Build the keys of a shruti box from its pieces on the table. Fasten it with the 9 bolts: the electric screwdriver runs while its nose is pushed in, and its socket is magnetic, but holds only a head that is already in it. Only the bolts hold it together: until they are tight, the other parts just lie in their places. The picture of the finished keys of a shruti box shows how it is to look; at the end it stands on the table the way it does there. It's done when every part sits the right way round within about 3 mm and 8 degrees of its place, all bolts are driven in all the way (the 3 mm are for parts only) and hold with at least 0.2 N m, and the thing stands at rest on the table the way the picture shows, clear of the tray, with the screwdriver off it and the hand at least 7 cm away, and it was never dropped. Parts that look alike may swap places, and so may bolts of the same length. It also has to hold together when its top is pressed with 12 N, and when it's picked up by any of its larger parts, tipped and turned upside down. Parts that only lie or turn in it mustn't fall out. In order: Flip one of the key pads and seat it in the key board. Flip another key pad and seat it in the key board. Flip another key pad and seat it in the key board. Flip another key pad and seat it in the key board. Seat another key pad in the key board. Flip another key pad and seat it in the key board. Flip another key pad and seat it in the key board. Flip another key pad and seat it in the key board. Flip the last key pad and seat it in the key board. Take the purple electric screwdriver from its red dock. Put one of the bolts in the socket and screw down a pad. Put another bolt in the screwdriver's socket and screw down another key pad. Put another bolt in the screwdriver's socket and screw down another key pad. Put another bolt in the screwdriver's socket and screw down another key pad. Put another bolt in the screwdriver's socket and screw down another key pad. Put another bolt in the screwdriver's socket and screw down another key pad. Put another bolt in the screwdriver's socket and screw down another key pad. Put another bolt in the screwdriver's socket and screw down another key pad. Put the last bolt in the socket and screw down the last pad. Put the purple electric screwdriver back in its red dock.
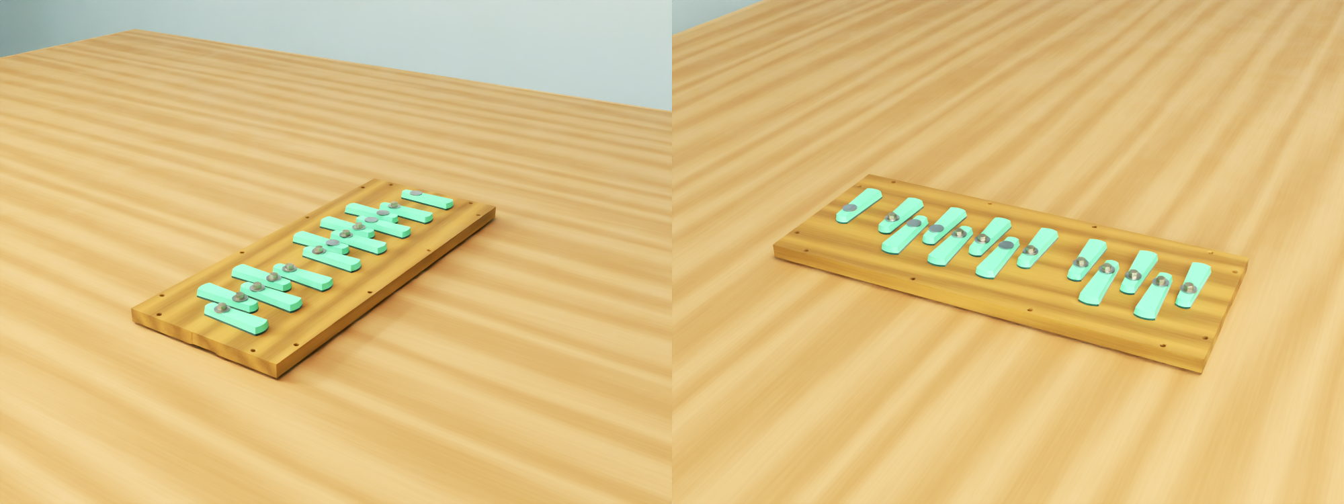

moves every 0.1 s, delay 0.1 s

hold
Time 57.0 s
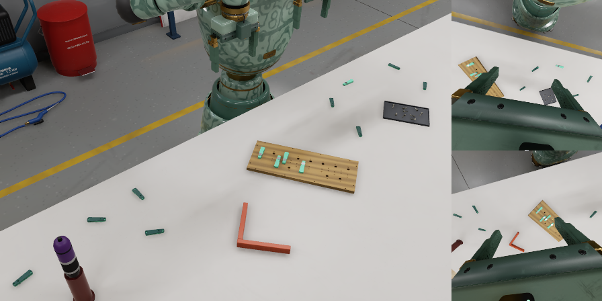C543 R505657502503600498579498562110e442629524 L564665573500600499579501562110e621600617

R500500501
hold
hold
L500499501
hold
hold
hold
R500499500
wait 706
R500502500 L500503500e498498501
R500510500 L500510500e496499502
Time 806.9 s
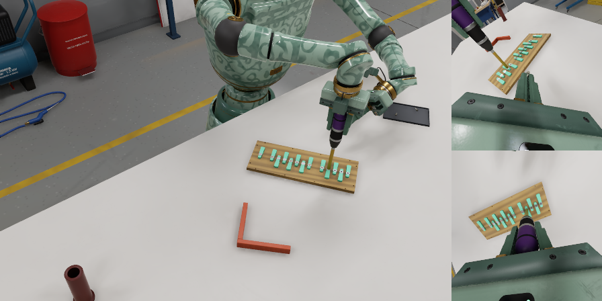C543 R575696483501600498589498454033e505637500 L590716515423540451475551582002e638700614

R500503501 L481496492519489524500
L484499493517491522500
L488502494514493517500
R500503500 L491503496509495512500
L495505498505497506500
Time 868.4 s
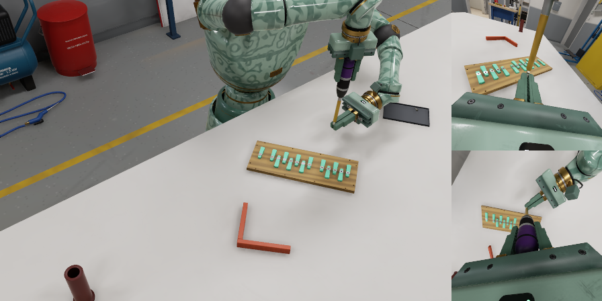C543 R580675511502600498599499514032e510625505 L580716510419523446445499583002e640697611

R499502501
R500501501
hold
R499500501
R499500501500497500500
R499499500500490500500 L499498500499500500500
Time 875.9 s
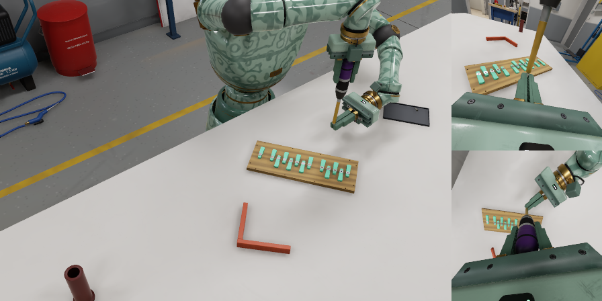C543 R580676511502600497600499508032e509625504 L580716510419523446445500583002e640697611

R500499501500490500500
R500499501500484500500
R500499501500482500500
R500499501499481500500
R500499501500482500500
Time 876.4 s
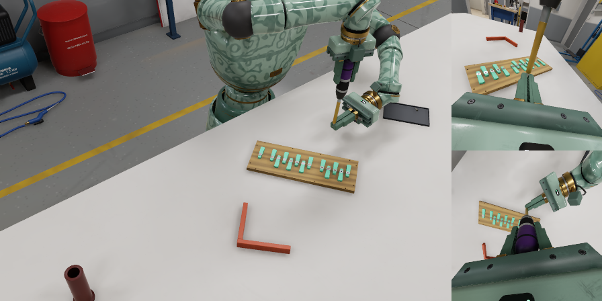C543 R580676511502600498595499531032e510628503 L580716510419523446445500583002e640697611

R500499500500482500500
R500498500500482500500
R500498501500487500500
R500498501499499499500
R499498501499506499500
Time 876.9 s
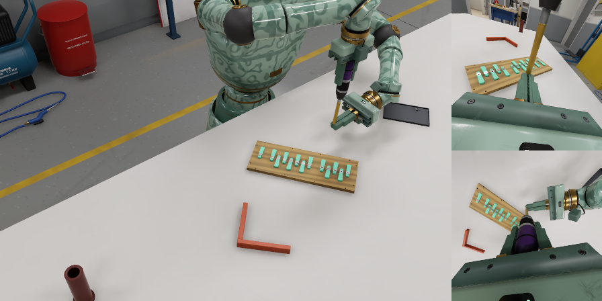C543 R580677510503600499583499556032e510630503 L580716510419523446445500583001e640697611

R499499500
R500499500500502500500
R500499500
hold
R499499501499500499500
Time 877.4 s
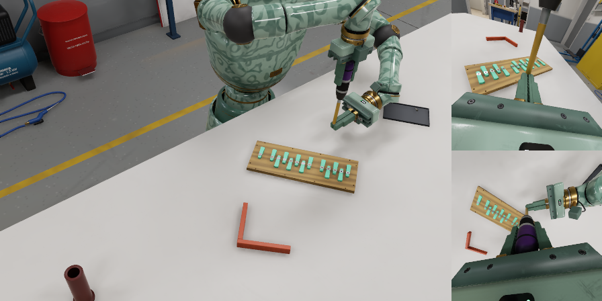C543 R580677511503600499586499551032e510630503 L580716510419523446445500583001e640697611

hold
hold
hold
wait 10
R500497500
R500496500
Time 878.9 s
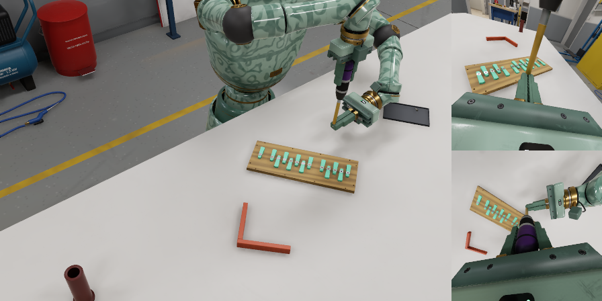C543 R580677511503600498586498551032e510630503 L580716510419523446445500583001e640697611

Re501502499
Le498502500
hold
hold
hold
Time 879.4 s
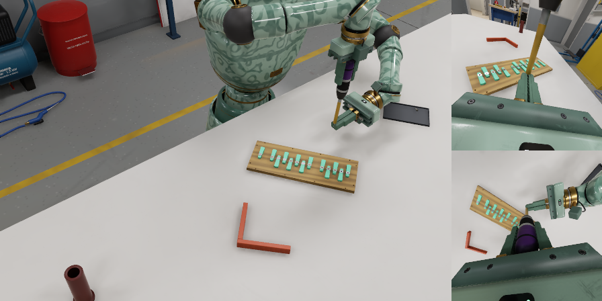C543 R580676511503600498586498551032e510630503 L580716510419522446445500583001e640697611

R500498500
hold
hold
hold
hold
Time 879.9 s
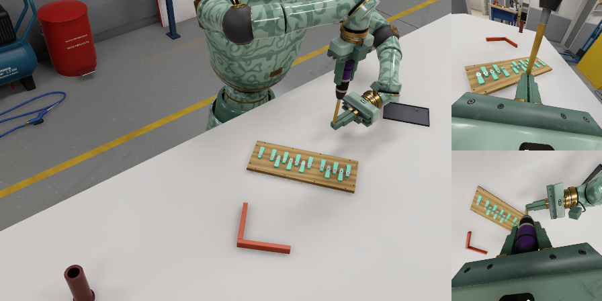C543 R580676511503600498586498551032e510630503 L580716510419522446445500583001e640698611

hold
hold
hold
hold
hold
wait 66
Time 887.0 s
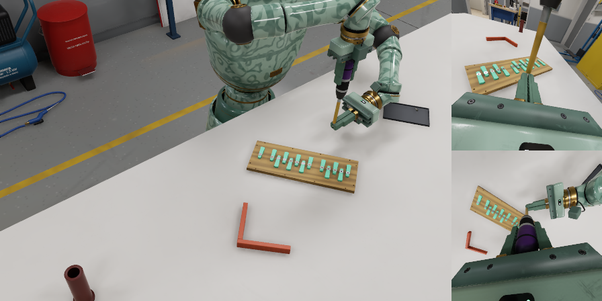C543 R580676511503600498586498551032e510630503 L580716510419523446445500583001e640698611

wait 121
L499500501500500500514
L499500501500500500509
hold
L500499500
R500498501 L501499501
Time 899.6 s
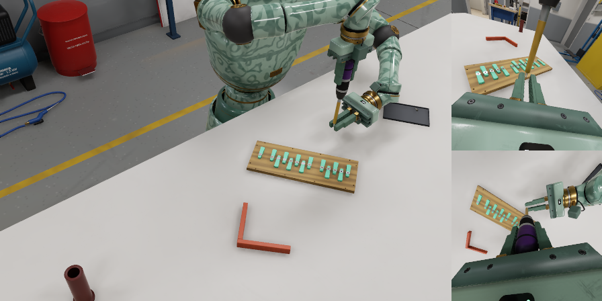C543 R580676511503600498586498551032e510630503 L580716510419523446445500583010e640698611

R500495501 L503498502
R500492500 L505498504499501499500
R500489497500501500500 L509498507498502497500
R500489493500503500500 L512498511495503494500
R500493486500506500500 L513498515490505489500
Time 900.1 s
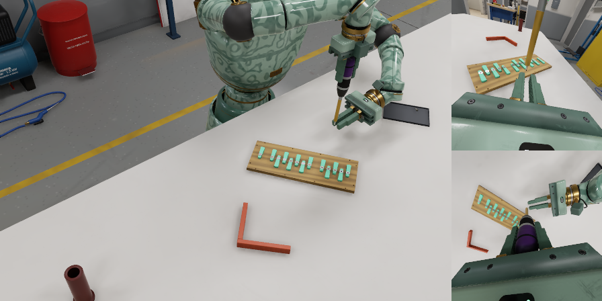C543 R580673510503600498587498550032e510628503 L583716512419524447446503584010e641697612

R501500478500509500500 L511499518485508484500
R502508470500513500500 L509500519482511480500
R503514464499515500500 L508501520480513478503
R503517461499516500500 L509501519479514477500
R503517461499515500500 L510502519479515478495
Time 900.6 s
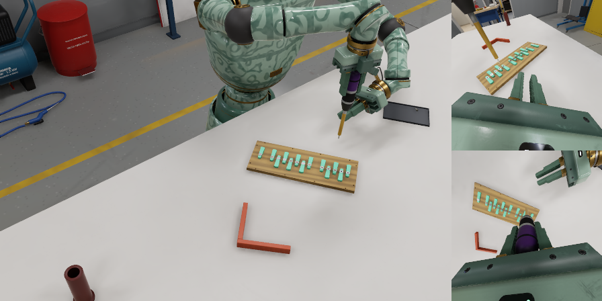C543 R582678493502600497596499528032e512632503 L589716523420538453474549583013e647694620

R502518465499514500500 L509501519480516478500
R503519472499511500500 L508501520480517479500
R502518481500508499500 L510501520480518480500
R501515489500504499500 L511502519481519480500
R500510496 L511501518481520480500
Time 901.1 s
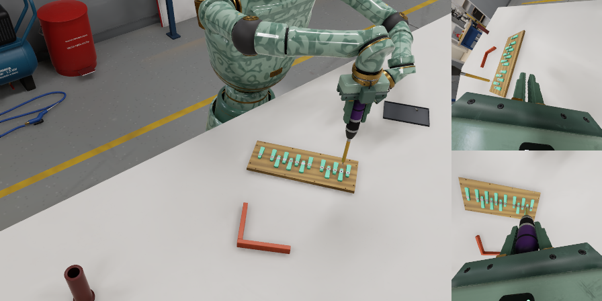C543 R583688480502600497599498510032e516638502 L594718534424552461522577560007e651692626

R499506499 L512501517481521481500
L512501517482522482500
L512502517483523482500
L513502516483523483500
L514502515483524484500
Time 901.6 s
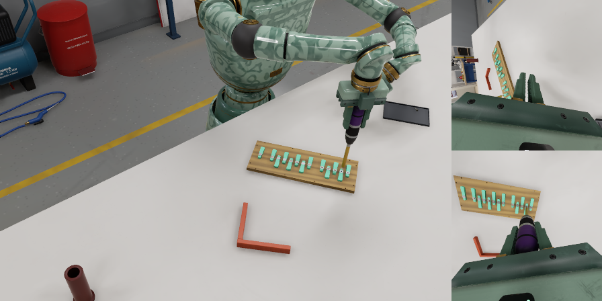C543 R583690479502600497599498510032e515639502 L601719543430565470564575515007e653690629

L514501514484525484500
L514501513485526484500
L514500512485527485500
L516500511486527486500
L517501511486528487500
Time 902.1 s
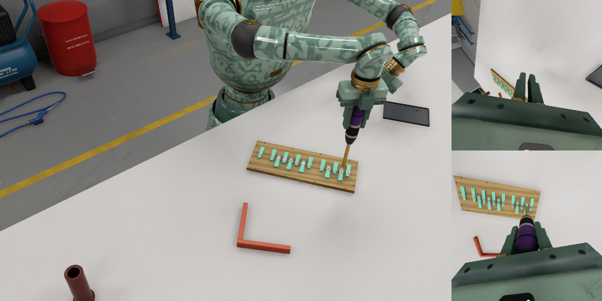C543 R583690479502600497599498510032e515639502 L609720549439577482576551461007e655687630

L518501511487529488500
L519501510488529488500
L519501509489529489500
L519501508489530490500
L520500507490531490500
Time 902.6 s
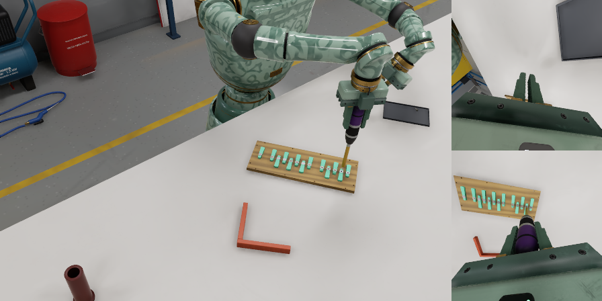C543 R583690479502600497599498510032e515639502 L620721555449586494550524417007e655685629

L520500507491531491500
L520500507491531491500
L521500507492532492500
L521500506493533493500
L522500504494533494500
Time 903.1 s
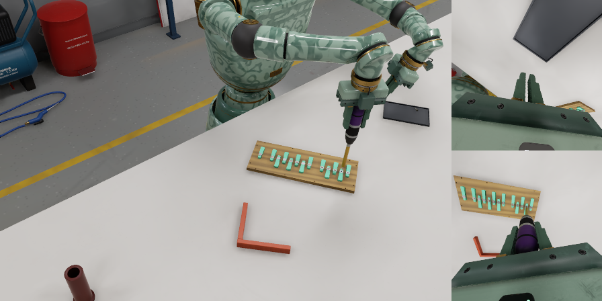C543 R583690479502600497599498510032e515639502 L632722558462592506496505400007e655683626

L523500503495533495500
L523500503495533495500
L523501504496533496500
L523501503497533496500e500491493
R500498501500501500500e501503500 L524500503498534497500e502485493
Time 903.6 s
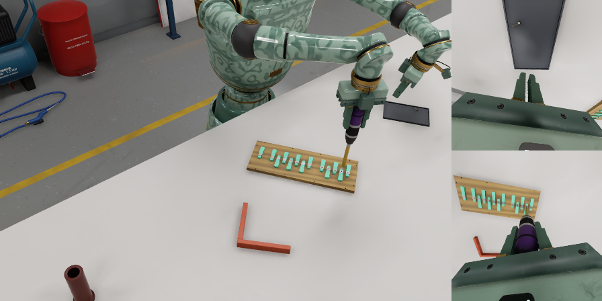C543 R583690479502600497599498510032e515639502 L645723559476596517439500420007e655681622

L525499503499534498500e503483493
L525500502500533499500e502485492
L525500501501533499500e500488491
R499498501 L523501501501532499500e499489491
L519504501502527500500
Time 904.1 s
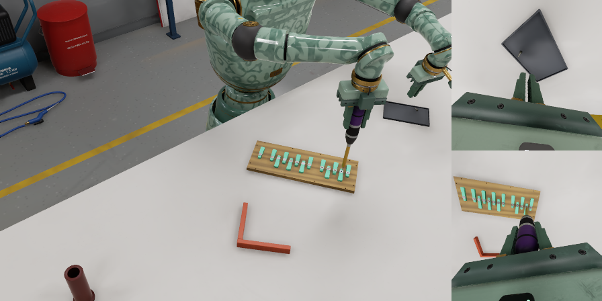C543 R583690479502600497600498509032e516640501 L658723560492596528405501470007e655673617

L515509501502520500500
L509514501501512500500
L505514501500506500500
L501511501
L500507500
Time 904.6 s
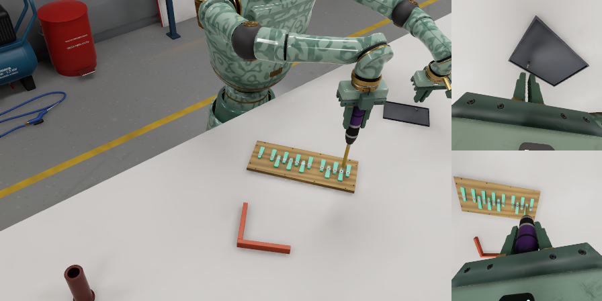C543 R583690479502600497600498509032e516640501 L663729560497595531400500491007e653677615

hold
L499500501
hold
hold
hold
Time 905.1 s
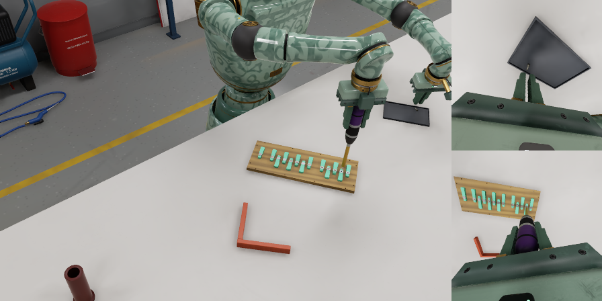C543 R583690479502600497600498509032e516640501 L662730560498595531400501490007e653678615

hold
hold
hold
L500499500500501500500
hold
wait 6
